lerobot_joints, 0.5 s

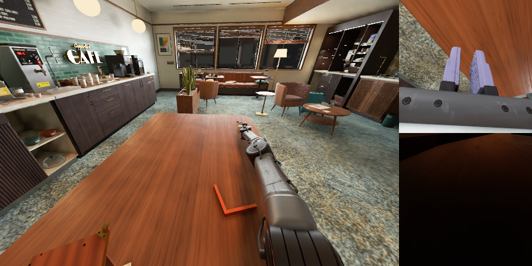R joints -17 85 -17 17 11 -6 -68, 119 -1092 45, 11 -97 -20, 99 11 0, 34. L joints 107 34 -108 63 107 -89 87, 660 301 113, 0 0 -100, -87 50 0, 17. Torso joints 94. Base. Head -74 29. Camera 185 -87 511, 24 -84 -48, -96 -27 0
{"right_j1.pos": -17.2, "right_j2.pos": 84.9, "right_j3.pos": -16.9, "right_j4.pos": 16.5, "right_j5.pos": 11.2, "right_j6.pos": -6.0, "right_j7.pos": -67.9, "right_grip.pos": 37, "left_j1.pos": 107.4, "left_j2.pos": 34.0, "left_j3.pos": -108.3, "left_j4.pos": 62.9, "left_j5.pos": 106.7, "left_j6.pos": -89.1, "left_j7.pos": 86.6, "left_grip.pos": 18, "t1.pos": 94.0, "forward.pos": 0.0, "left.pos": 0.0, "turn_left.pos": 0.0, "pan.pos": -74.2, "tilt.pos": 28.7}

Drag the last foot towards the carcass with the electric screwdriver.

{"right_j1.pos": -35.1, "right_j2.pos": 81.5, "right_j3.pos": 23.1, "right_j4.pos": 18.6, "right_j5.pos": -7.5, "right_j6.pos": 4.8, "right_j7.pos": -74.0, "right_grip.pos": 1, "left_j1.pos": 107.8, "left_j2.pos": 33.8, "left_j3.pos": -108.2, "left_j4.pos": 62.6, "left_j5.pos": 106.8, "left_j6.pos": -89.6, "left_j7.pos": 86.5, "left_grip.pos": 18, "t1.pos": 88.6, "forward.pos": 0.0, "left.pos": 0.0, "turn_left.pos": 0.0, "pan.pos": -74.1, "tilt.pos": 28.8}
